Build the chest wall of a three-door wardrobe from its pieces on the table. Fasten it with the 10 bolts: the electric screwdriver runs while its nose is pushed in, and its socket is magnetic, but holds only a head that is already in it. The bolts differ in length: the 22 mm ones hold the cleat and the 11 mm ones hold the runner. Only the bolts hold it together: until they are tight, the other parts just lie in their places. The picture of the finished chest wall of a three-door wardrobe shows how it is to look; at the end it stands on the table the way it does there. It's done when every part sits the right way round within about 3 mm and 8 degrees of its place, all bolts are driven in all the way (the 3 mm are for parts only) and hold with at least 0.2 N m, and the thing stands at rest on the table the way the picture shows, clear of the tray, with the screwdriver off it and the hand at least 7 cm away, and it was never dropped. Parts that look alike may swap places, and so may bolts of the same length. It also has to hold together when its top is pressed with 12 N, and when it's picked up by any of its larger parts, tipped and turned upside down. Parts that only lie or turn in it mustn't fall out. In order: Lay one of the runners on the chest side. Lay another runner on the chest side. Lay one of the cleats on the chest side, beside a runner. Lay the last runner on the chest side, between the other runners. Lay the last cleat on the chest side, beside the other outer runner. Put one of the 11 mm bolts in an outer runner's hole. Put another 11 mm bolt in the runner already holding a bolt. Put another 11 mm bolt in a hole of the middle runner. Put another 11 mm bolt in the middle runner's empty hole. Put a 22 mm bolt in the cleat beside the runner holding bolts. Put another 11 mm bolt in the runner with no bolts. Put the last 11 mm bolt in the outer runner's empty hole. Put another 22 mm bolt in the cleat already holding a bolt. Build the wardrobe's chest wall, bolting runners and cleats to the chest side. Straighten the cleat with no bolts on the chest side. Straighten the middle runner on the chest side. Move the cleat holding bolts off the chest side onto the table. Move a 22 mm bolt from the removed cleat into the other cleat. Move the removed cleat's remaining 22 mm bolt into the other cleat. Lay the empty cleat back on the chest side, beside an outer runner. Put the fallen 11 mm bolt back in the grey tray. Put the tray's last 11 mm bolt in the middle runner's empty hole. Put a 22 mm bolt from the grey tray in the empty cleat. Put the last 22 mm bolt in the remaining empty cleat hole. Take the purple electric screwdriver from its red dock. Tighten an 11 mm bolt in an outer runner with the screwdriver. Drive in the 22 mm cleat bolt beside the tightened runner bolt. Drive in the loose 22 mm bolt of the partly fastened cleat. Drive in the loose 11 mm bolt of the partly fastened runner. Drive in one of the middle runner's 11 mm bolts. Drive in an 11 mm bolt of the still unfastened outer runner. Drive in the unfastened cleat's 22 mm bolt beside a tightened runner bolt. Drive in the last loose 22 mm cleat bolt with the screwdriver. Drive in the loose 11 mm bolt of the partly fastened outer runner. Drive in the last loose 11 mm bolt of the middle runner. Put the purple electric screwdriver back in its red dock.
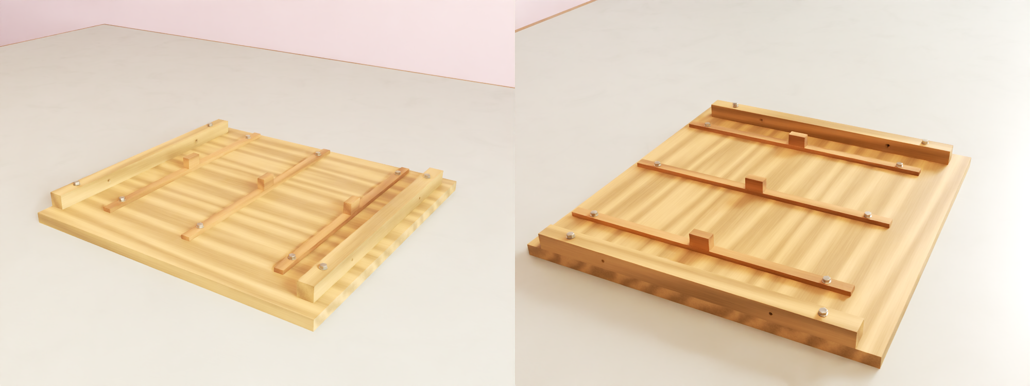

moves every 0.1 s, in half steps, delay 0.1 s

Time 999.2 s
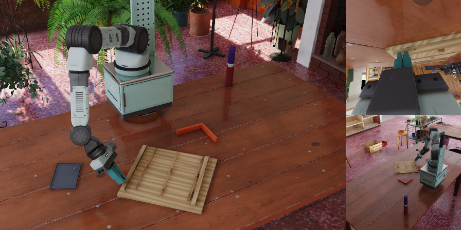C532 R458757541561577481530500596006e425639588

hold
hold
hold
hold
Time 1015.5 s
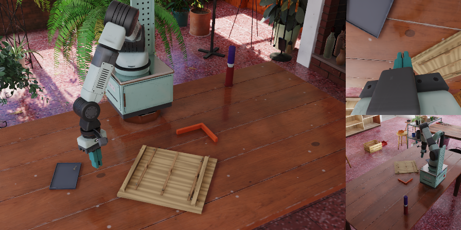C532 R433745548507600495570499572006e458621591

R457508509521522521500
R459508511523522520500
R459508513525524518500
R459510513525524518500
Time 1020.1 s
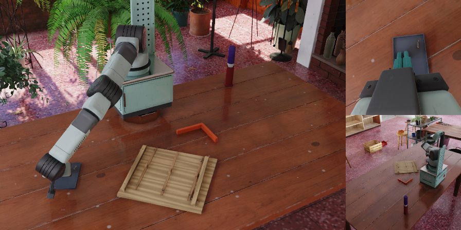C532 R397762558491569572599500512006e440686579

hold
R500502500
hold
R500502500
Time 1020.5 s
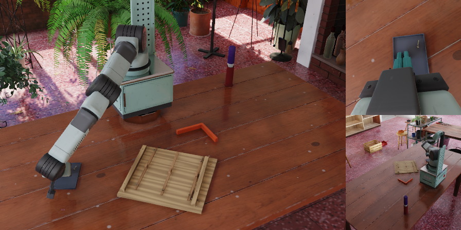C532 R397762558491569572599500512006e439685579

R500502500
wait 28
R500502500
hold
hold
hold
hold
hold
hold
hold
hold
hold
hold
hold
hold
hold
hold
hold
hold
hold
hold
R500500500500500500514
R500500500500500500505
hold
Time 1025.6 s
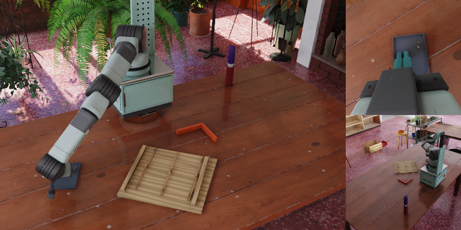C532 R397762558491569572599500512007e439685579

hold
hold
R500490500
R500480498500500500516
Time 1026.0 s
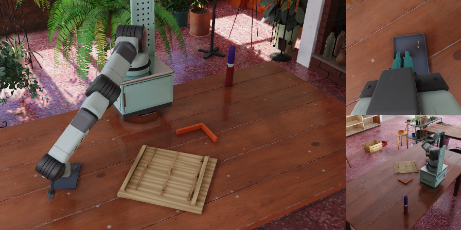C532 R397762558491569572599500512011e439685579

R516464495494502498500
R536452495488506499519
R562450492478510498500
R579462488470514498500
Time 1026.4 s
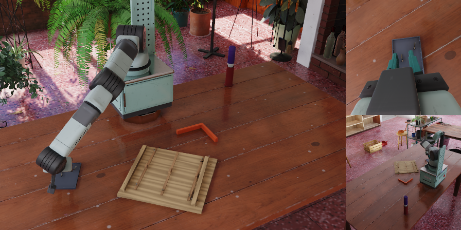C532 R401755558493572569599500510030e445675577

R591472484466516498500
R593480483466518500500
R591488486468518500500
R593494487466516500500
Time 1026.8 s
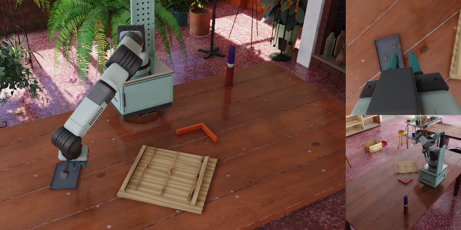C532 R419749555500586550600500499030e461653578

R595496489466516502500
R596494491466518504500
R594496491466518504500
R592502492466516506500
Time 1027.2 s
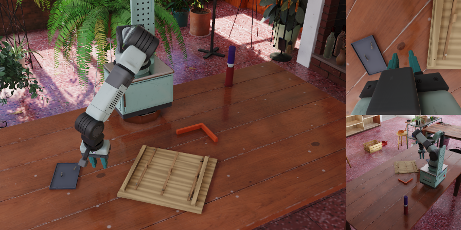C532 R438748553503596528599500487030e476638584

R582512490468514506500
R576520491472514506500
R550524493480510505500
R528526496490506503500
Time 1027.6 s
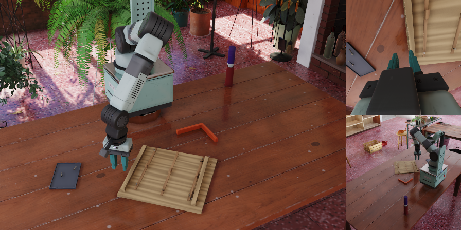C532 R456750551501600505597500476030e488630591

R512520499496502500500
hold
hold
hold
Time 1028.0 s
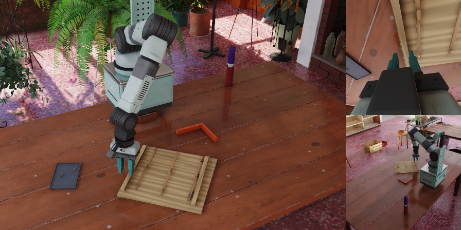C532 R460754550500600500596500473030e490631591

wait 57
R500500500500500500503
R504506498
R508514495500498500495
R510522495500496500500
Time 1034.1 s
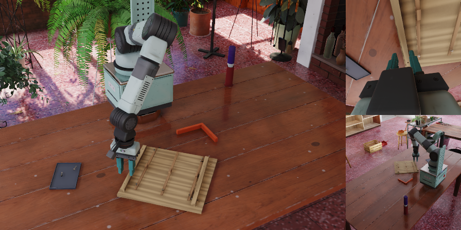C532 R461755550500600500596500473033e490631591

R506528496
R504526498500498500500
R502520500
R502512498
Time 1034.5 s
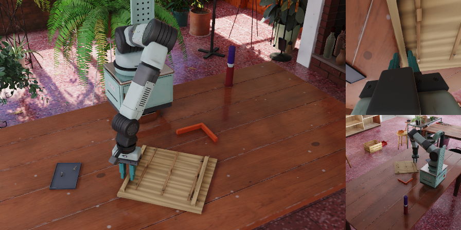C532 R462760549500600500597500476026e490636589

hold
hold
R500500500500500500474
hold
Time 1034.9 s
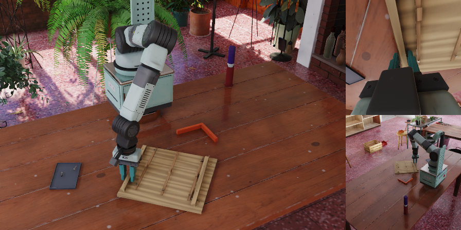C532 R462761549500600500597500476026e490637589

hold
hold
hold
hold
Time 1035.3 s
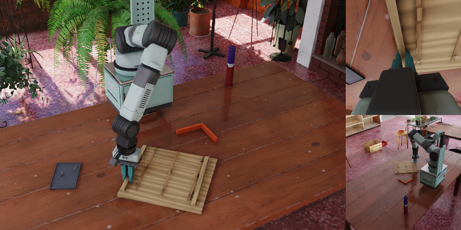C532 R462761549500600500597500476014e490637589

hold
hold
hold
hold
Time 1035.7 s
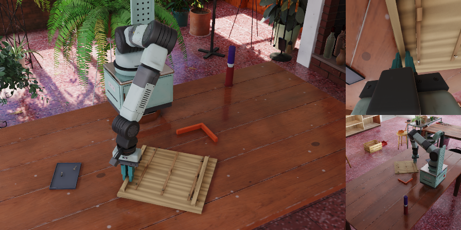C532 R462761549500600500597500476014e490637589

hold
hold
hold
R502498500498500500500
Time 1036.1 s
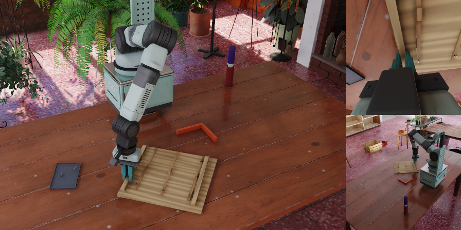C532 R462761549500600500597500476014e490637589

R502496500
R500494500498500500500
R498494502498500500500
R498496502498502500500
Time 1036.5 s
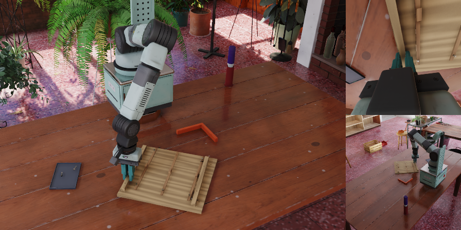C532 R462760549500600499597500476014e490636589

R496498500
R496500500500502500500
R494500500500504500500
hold
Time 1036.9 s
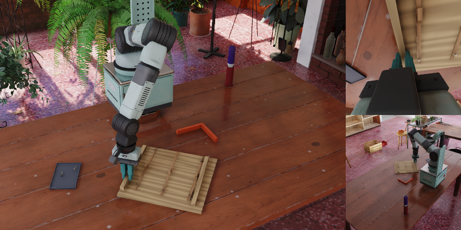C532 R461760549500600498597500475014e489635589

hold
R498500500
hold
hold
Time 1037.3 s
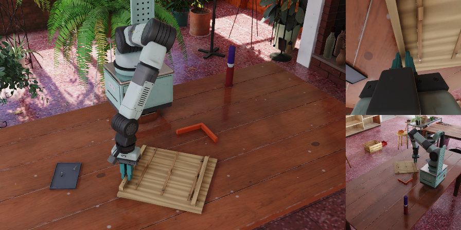C532 R461760549500600498596500473014e489635589

hold
hold
hold
hold
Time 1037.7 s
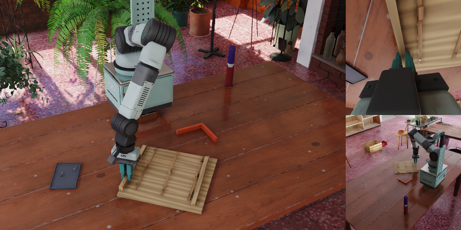C532 R461760549500600498596500473014e489635589

hold
hold
hold
R498498500
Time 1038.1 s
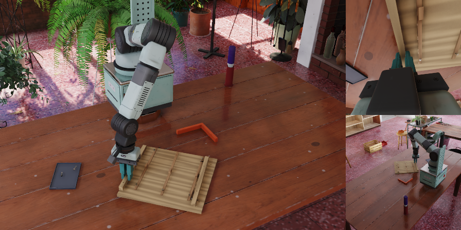C532 R461760549500600498596500473014e489635589

hold
hold
hold
hold
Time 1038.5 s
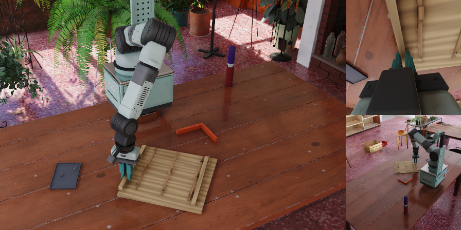C532 R460760549500600498596500473014e488635589

hold
hold
hold
R500502500
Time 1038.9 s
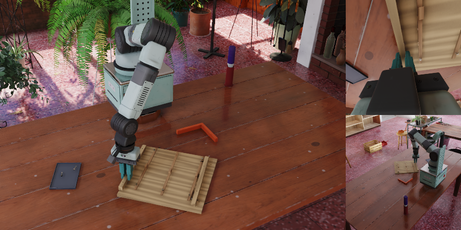C532 R460760549500600498596500473014e489635589

R500504500
R500504500
hold
R500502500498500502500
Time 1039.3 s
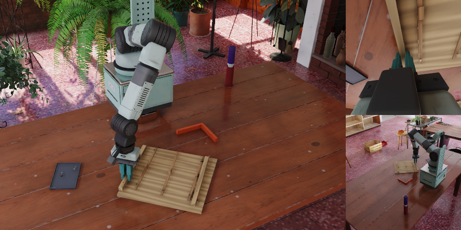C532 R460760549500600499596500473014e489635589

hold
hold
hold
R500504500
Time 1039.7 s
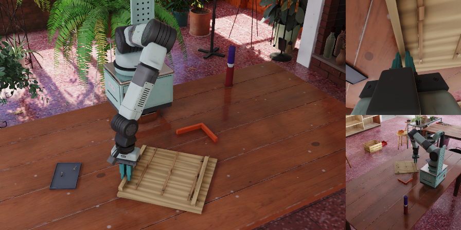C532 R460760550499600499596500473014e489636589

hold
hold
hold
hold
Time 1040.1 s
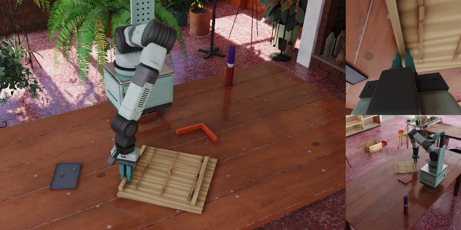C532 R460761550499600499596500473014e489636589

hold
hold
hold
hold
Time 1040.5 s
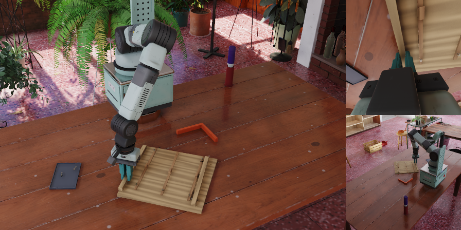C532 R460761550499600499596500473014e489636589

R502500500
hold
R502500500498500500514
R500502500498500500512
